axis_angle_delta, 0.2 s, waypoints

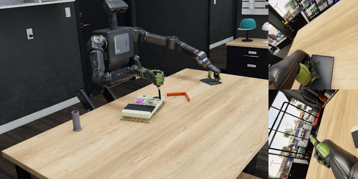R 737 -313 235, 82 55 14, 56 -76 -31, 0, tips 65 95 80, 22 33 70, 5 28 64, -11 27 63, -28 40 72. L 715 325 -1, 6 -3 -100, -96 -27 -5, 0, tips 18 -39 106, 19 -52 108, 7 -44 74, -10 -40 66, -21 -39 59. Base. Camera 1712 -1724 731, -62 71 -32, 76 64 -6

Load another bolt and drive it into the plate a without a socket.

right position: 0.1 -0.1 0.9; rotation: -0.69 0.72 -0.12 0.2; thumb: -0.1 0.0 0.0; index: 0.0 0.3 -0.6; middle: 0.0 0.4 -0.6; ring: 0.0 0.2 -0.4; little: 0.0 0.0 -0.1
left position: -0.1 0.0 -0.2; rotation: 0.28 0.96 0.08 0.1; gripper: 0.1; thumb: 0.0 -0.1 -0.1; index: 0.0 0.1 -0.2; middle: 0.0 0.0 -0.1; ring: 0.0 0.0 -0.1; little: 0.0 0.0 -0.1
